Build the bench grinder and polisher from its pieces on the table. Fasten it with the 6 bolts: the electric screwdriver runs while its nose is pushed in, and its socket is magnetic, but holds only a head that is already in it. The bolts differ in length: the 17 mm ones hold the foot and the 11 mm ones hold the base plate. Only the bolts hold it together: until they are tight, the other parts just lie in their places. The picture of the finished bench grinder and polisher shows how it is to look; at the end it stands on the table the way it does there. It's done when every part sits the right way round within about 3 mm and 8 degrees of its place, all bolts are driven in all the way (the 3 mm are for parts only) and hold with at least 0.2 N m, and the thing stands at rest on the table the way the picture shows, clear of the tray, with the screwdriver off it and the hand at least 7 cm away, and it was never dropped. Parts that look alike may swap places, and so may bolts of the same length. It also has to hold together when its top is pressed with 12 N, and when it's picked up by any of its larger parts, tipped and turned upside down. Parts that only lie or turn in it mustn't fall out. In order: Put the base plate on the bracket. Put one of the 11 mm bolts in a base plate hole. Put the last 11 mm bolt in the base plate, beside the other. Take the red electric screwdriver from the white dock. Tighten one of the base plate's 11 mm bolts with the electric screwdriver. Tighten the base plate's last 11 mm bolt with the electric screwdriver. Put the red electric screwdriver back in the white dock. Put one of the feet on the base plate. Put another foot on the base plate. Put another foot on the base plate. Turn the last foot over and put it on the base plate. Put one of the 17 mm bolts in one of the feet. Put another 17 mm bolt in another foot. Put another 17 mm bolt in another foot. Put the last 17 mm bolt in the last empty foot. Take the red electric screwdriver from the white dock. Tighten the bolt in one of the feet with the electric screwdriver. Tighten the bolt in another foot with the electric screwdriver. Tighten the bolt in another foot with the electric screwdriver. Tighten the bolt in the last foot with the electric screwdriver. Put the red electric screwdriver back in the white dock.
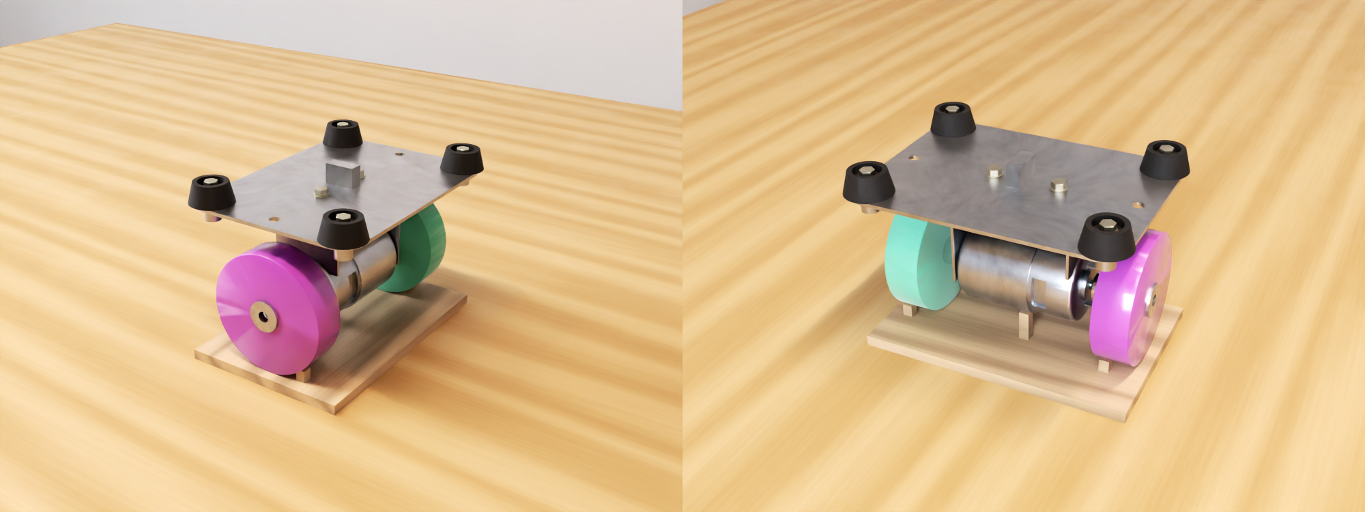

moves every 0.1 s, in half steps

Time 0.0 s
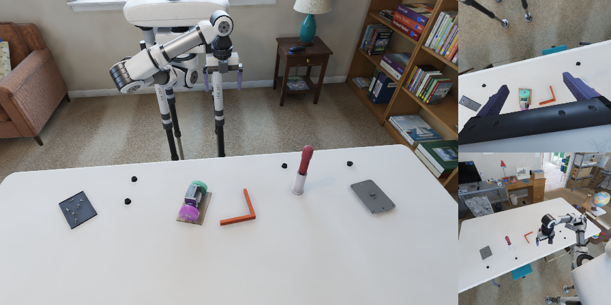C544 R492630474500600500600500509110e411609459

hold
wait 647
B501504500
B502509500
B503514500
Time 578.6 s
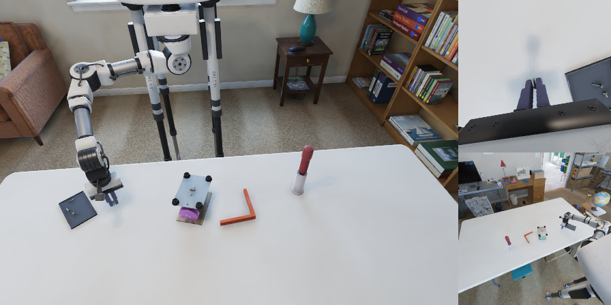C544 R391707399501600500416501445008e363621480

R572520501500470500500
R560520500500474498500
R542516499500482498500
R528516500500488500500
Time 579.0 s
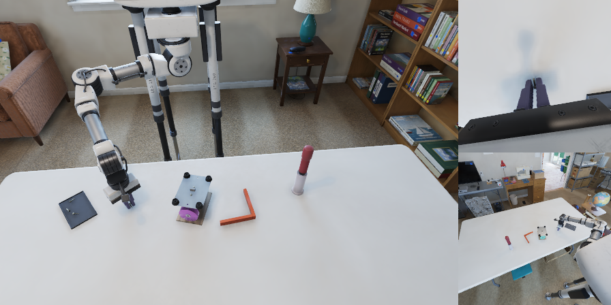C544 R404712399502600501428502430008e365624476

R514512499
R506508500
hold
R500502500500500500515
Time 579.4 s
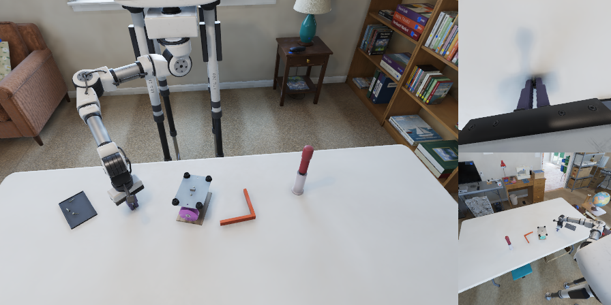C544 R406713399501600501430501428008e366625475

R500502500500500500507
R500500500
hold
hold
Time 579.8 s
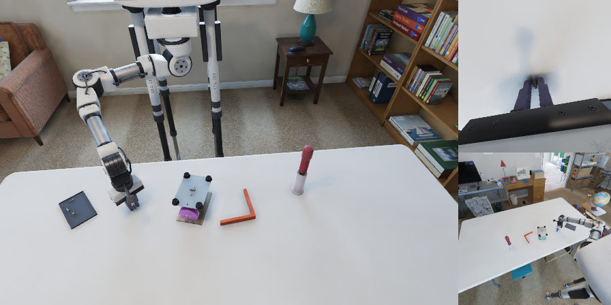C544 R406714399501600501430501428015e366625475

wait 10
R500500500500500500504
hold
R500500500498500498500
R500498500494500496500
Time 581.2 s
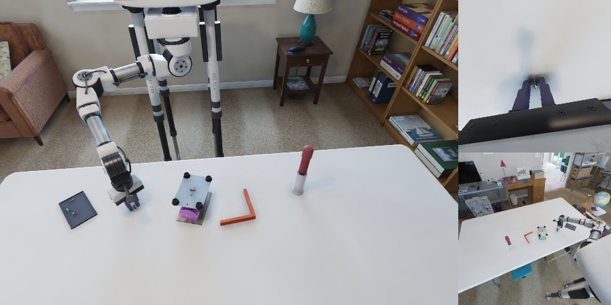C544 R406714399502600500430501428019e366625475

R500498500491500491500
R502496498487500485500
R500494498483500481500
R500494500478500476500
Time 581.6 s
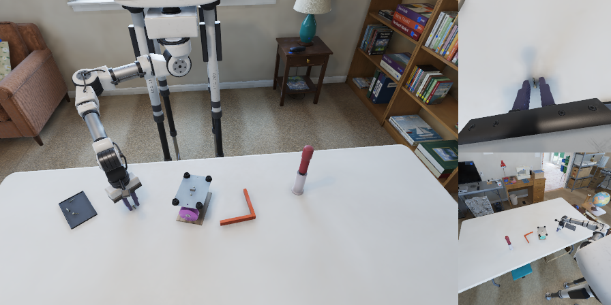C544 R406712399514598488430501428019e362628482

R502494500476500474500
R500494500476502474500
R500496500474502474500
R500496500474500472500
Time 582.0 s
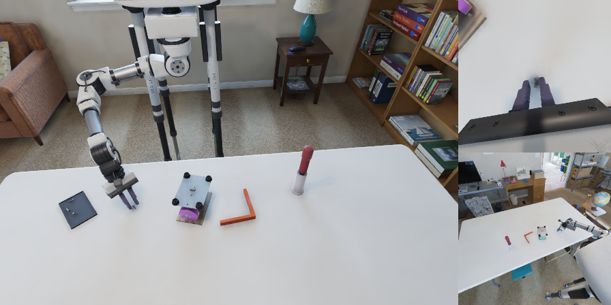C544 R406711399532590470430501428019e357636497

R500496500474500472500
R500496500474500474500
R500496500474502474500
R500498502476502474500
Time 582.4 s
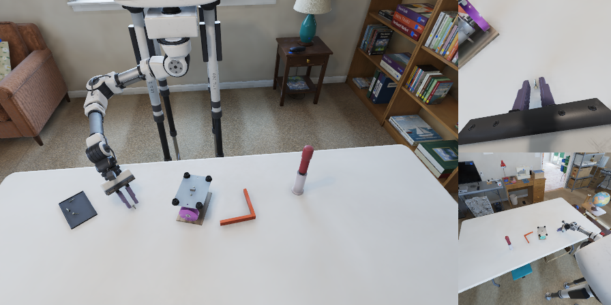C544 R406710399547576455430501429019e356649511

R500498502476500474500
R498498502476500474500
R496500502476502476500
R498500500479502481500
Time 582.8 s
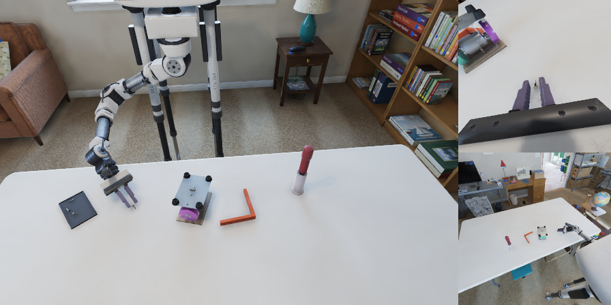C544 R406710400559557443430501429019e362665522

R500502500485500485500
R498502502491500489500
R500502502494500494500
hold
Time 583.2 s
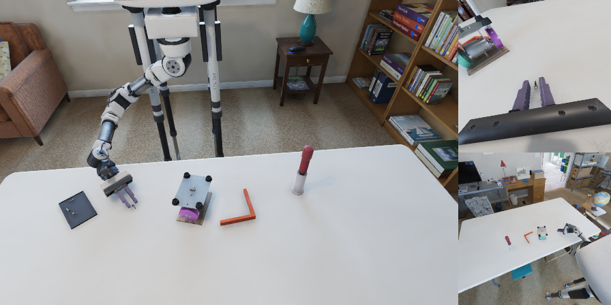C544 R406710400563547438430501429019e366674526

R500502500
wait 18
R500500500500500500495
hold
hold
R500502500500500500505
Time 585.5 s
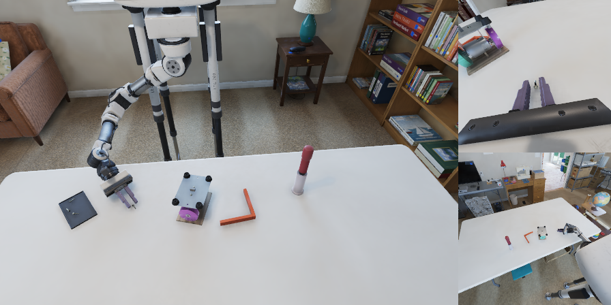C544 R406710400563547438430501429019e367674526

hold
hold
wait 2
R500504500
hold
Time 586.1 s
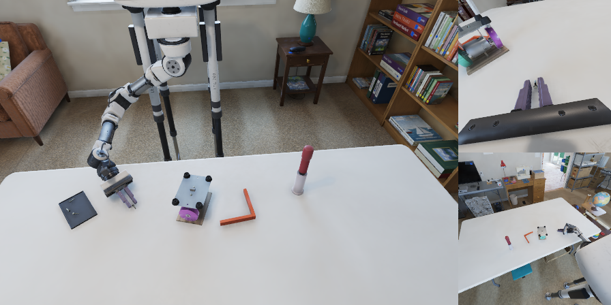C544 R406711400563547438430501429014e367674526

R500504500
R500504500
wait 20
R500502500500500500486
hold
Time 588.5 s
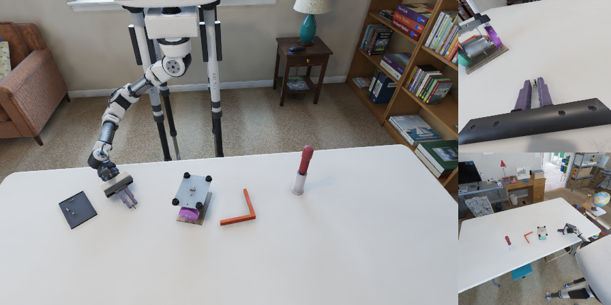C544 R406712400563546438430501429014e367674526

hold
hold
R502502500
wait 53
R502500500
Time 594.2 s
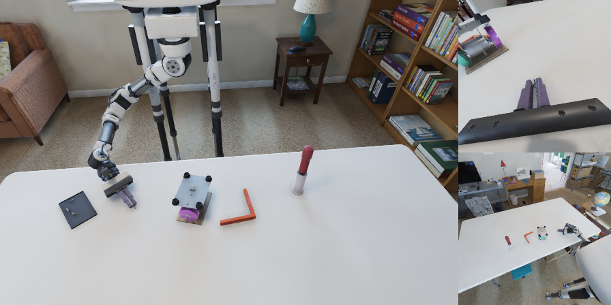C544 R406712400563546438430501429008e367675526

R502498500
R506492500502498502500
R508482503504498504500
R516474505507498509500
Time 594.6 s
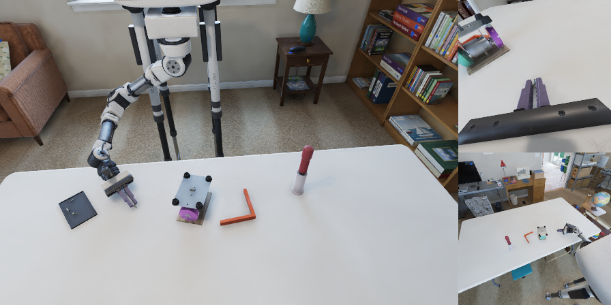C544 R407710400563548439430501428008e366672525

R527468510513496513500
R537464513519492519500
R545464515522490526500
R549466515524490528500
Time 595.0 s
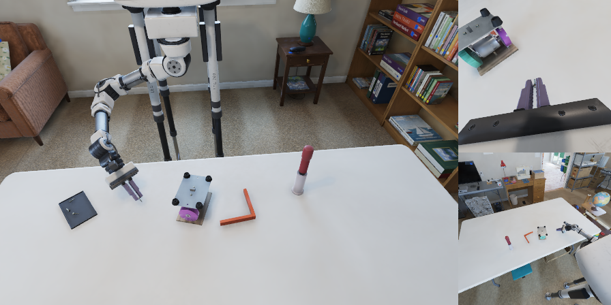C544 R414703403558564450434501425008e357655519

R551468518524492528500e478404436
R551468518524490528500
R551470518522490530500
R549472519522490530500
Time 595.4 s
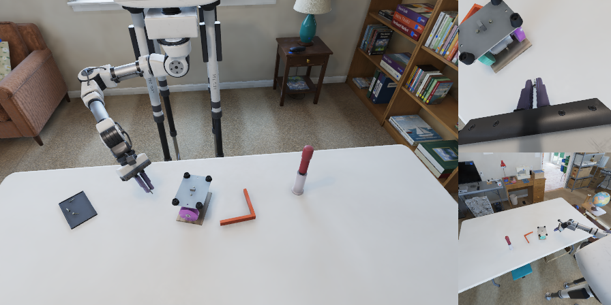C544 R424696406547581464438501421008e354634504

R549472519522492530500
R549474517522492530500
R549474515522490532500
R547476515522490532500
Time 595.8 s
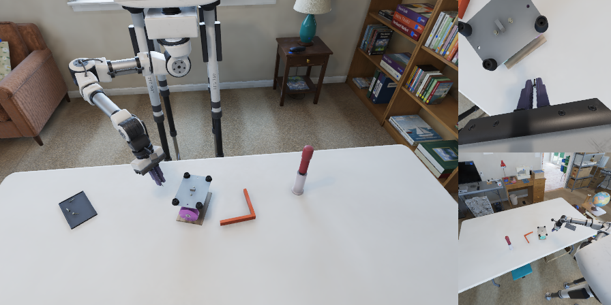C544 R436690410526595483444500417008e361617485

R547476515520490531500
R547476517520490531500
R547478517520492533500
R547480517518492533500
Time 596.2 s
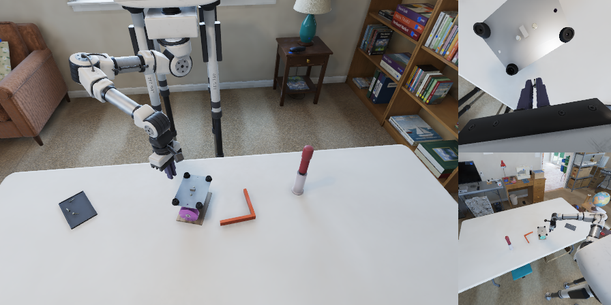C544 R446685414502600499450500413008e374605467

R545482517518490533500
R541486515516492529500
R537490513514492527500
R527496510510494523500
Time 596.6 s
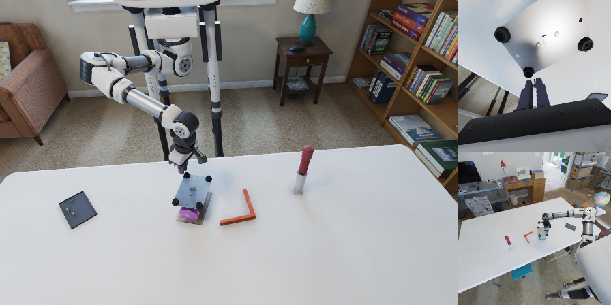C544 R455682417479597510456500410008e392599453

R522502506507496515500
R512506503503498508500
R506508502
hold
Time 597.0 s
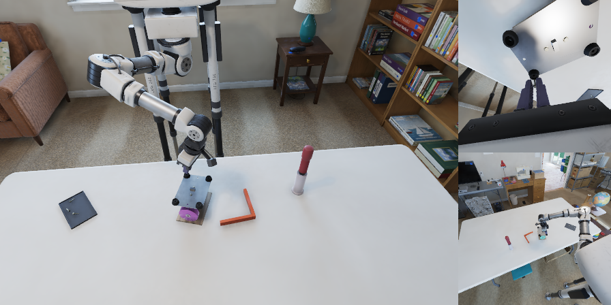C544 R458682418471595513457499410008e398599449

R500504500
hold
hold
hold
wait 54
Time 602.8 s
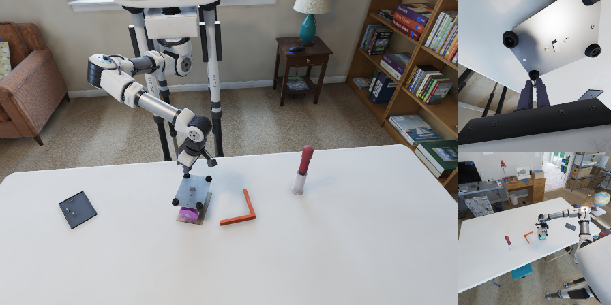C544 R458683418472595513457500410008e398599449

R500504500
R500506500
R500506498
R500504498
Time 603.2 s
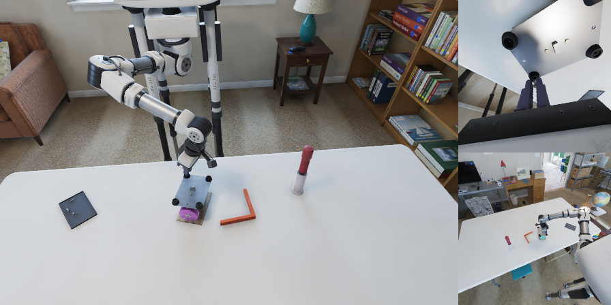C544 R458684418472595513457500410008e398600448

R498504500
R498504500
R500504500
hold
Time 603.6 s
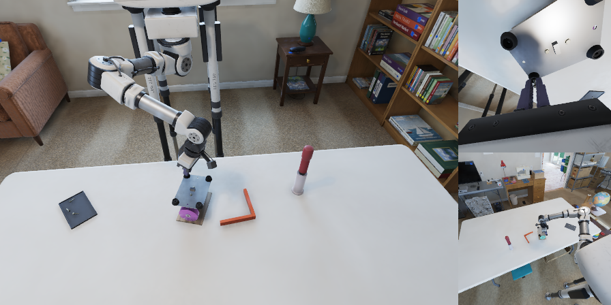C544 R458685418472595513457500410008e398600448

R500502500
R500502502
R500502502
R500502500
hold
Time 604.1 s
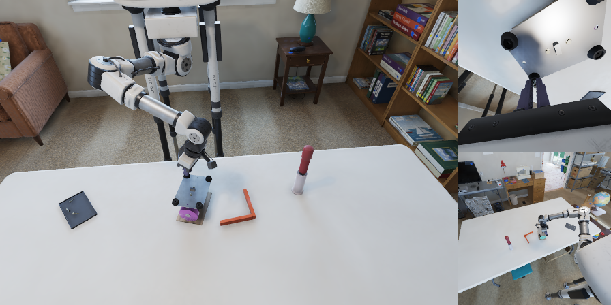C544 R458685418472595513457500410008e398600448

R500502500
hold
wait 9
R500502500
hold
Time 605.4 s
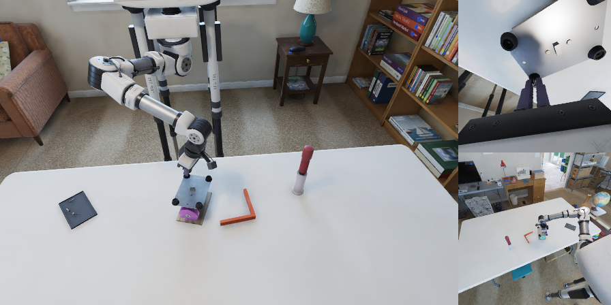C544 R458686418472595513457500410008e398601448

R500504500
R500504500
R500504500
R500504500
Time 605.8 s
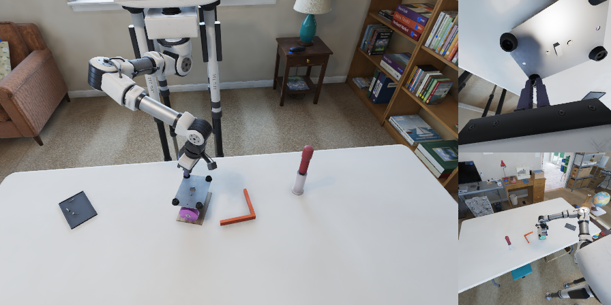C544 R458686418472595513457500410008e398601448

hold
R500502500500500500514
R500502500500500500504
hold
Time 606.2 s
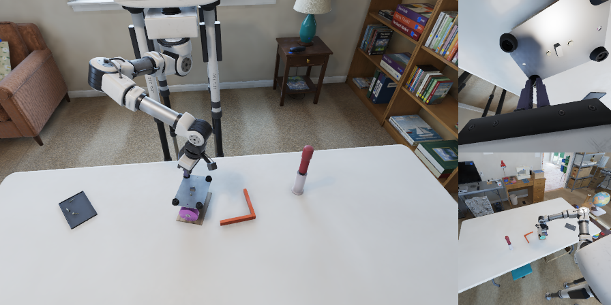C544 R458687418472595513457500410008e398601448

hold
hold
hold
hold
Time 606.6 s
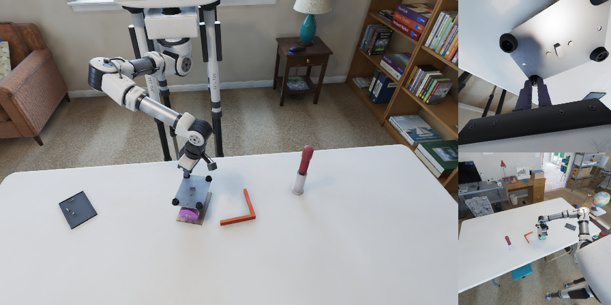C544 R458687418472595513457500410012e398601448

hold
hold
hold
hold
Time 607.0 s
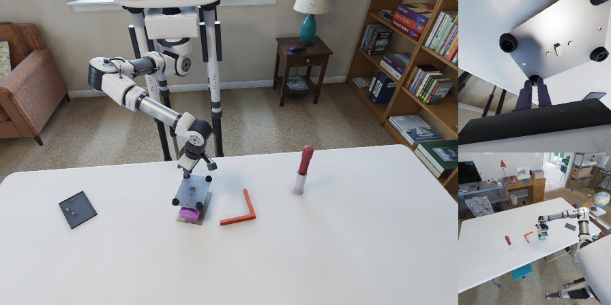C544 R458687418472595513457500410012e398601448

hold
hold
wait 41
R500498500
R500496500
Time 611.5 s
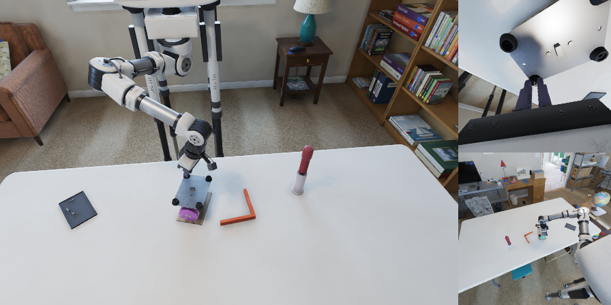C544 R458687418472595513457500410012e398601448

R496492500
R490490497500498500500
R474490494500496498500
R459494489498494496500
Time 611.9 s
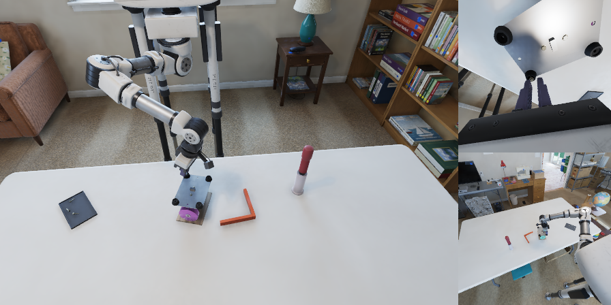C544 R454685417472595512459500409012e396600450

R441502484498492494500
R425510479498488494500
R415518478498486494500
R409520478496486494512
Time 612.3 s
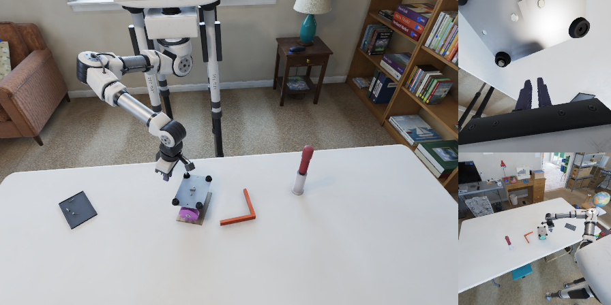C544 R438688413476597509468500405012e385601458

R407520478497486492500
R407520476499486492500
R407522476499486492500
R409522478499486492500
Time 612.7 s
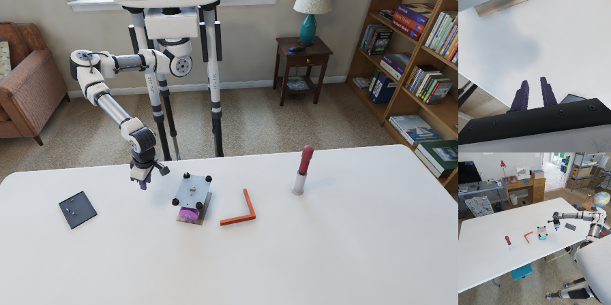C544 R417692408482598505478501402024e374604468

R407520476497486492500
R407520478499486492500
R407522478499486492500
R409522478499486492500
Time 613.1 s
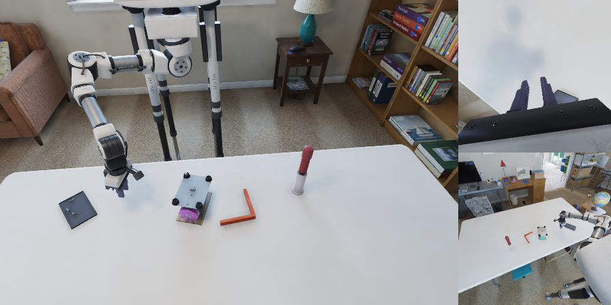C544 R400696403487599503487501401024e367608477

R407522478499486492500
R407522478498486494500
R407520478500486494500
R407518478501486492500
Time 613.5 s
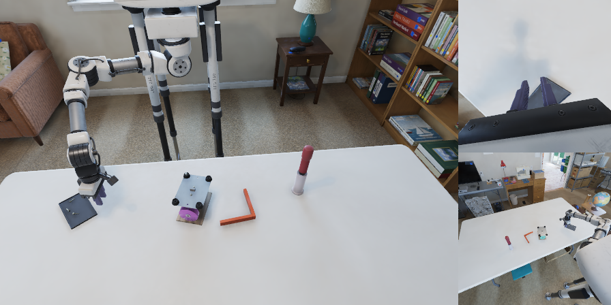C544 R377701398493600501499501400024e363615481

R407520478501488492500
R411522480499488492500
R421522481498488494500
R435520483500490496500
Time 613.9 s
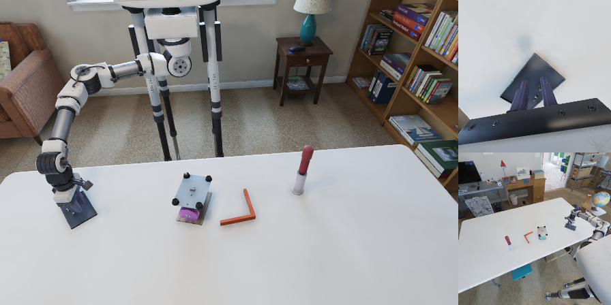C544 R359706393499600501508501400024e363622480

R457518487500492498500
R472514492500496498500
R486510497500498500500
R496506500
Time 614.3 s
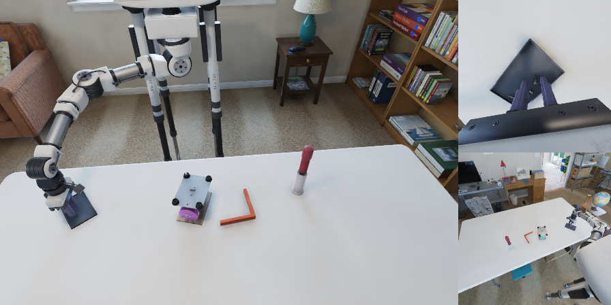C544 R353709392501600501511501401024e364626478

R500504500
hold
hold
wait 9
R500502500
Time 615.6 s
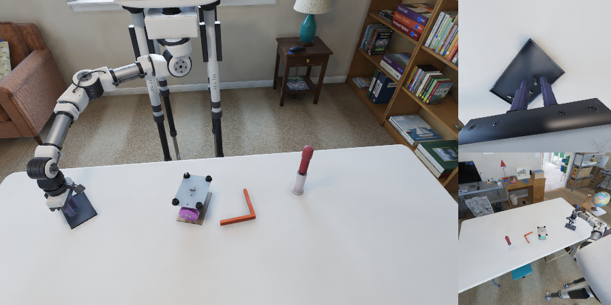C544 R353709392500600501511501401024e364626478

hold
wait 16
R500500500500500500489
hold
R500502500
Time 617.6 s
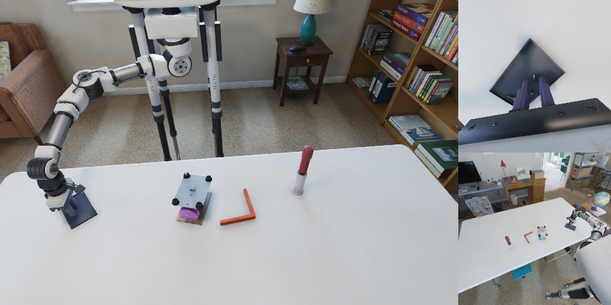C544 R353709392500600501511501401014e364627478

R500508500
R498512500
R498512500
R500512500
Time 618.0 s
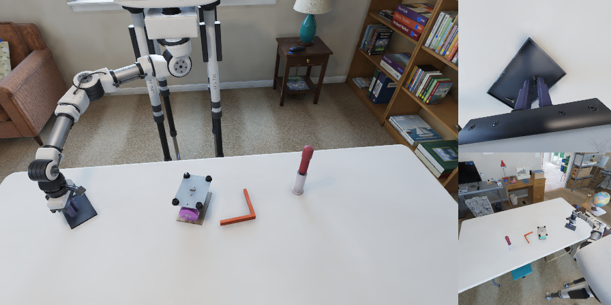C544 R353712392500600501511501401013e364628477

R500510500
R500506500
hold
R500502500
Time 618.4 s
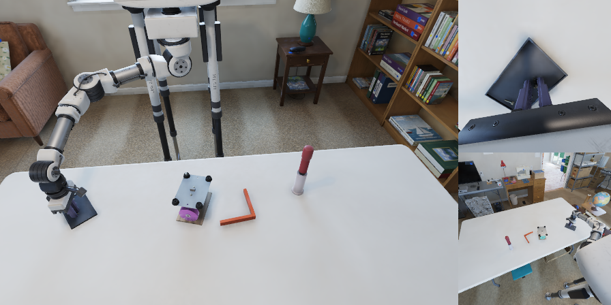C544 R353713392500600501511501401013e365629477

hold
hold
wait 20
R500500500500498500487
hold
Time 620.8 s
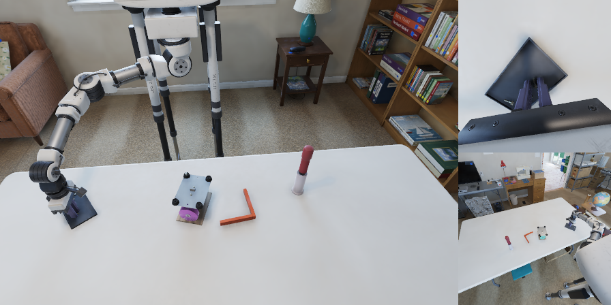C544 R353713392500600501512501401013e365629477

hold
hold
hold
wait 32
R502498500
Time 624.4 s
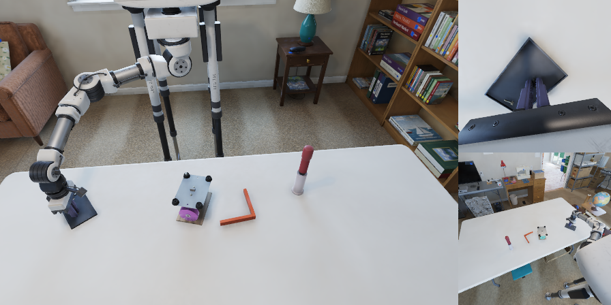C544 R353713392500600501512501401008e365629477

R508492501500504500500
R516484499500506500500
R532480498500510500500
R550478497500518498500
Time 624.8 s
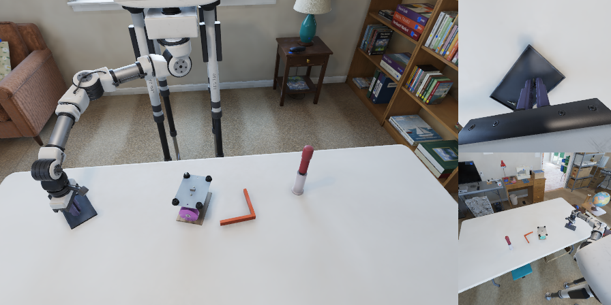C544 R356711392500600501509501400008e364626478

R569480495500524498500
R585484494500528500500
R597492493500532500500
R599498495500534500500
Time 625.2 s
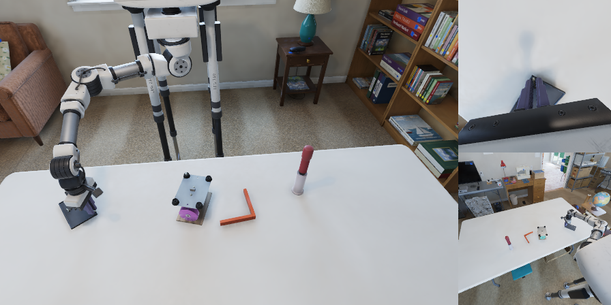C544 R375707390500600501487501401008e365622476

R599504495500534500500
R599512493500534498500
R591516494500532498500
R580520496500528500500
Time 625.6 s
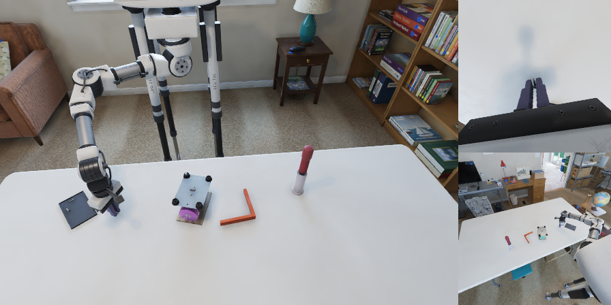C544 R395709389501600501462501407008e369621470

R562520496500520500500
R542520497500514500500
R522516498500508498500
R510510499500504498500
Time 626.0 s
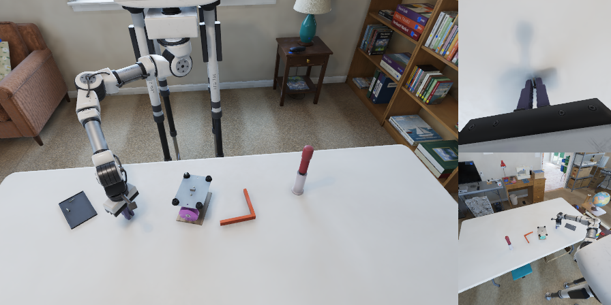C544 R405713389501600501452501412008e372623466

R504504498
R502502500500500500515
R500502500500500502507
hold
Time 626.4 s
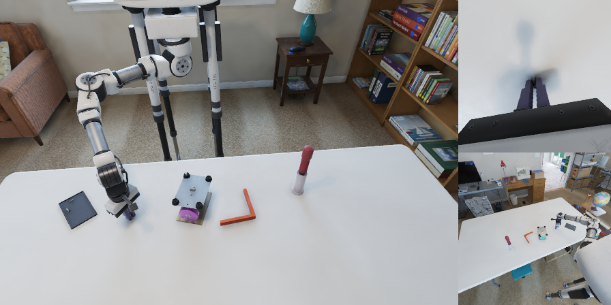C544 R406714389501600501451501413008e372623466

hold
hold
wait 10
R500500500500500500504
R500500500500500498500
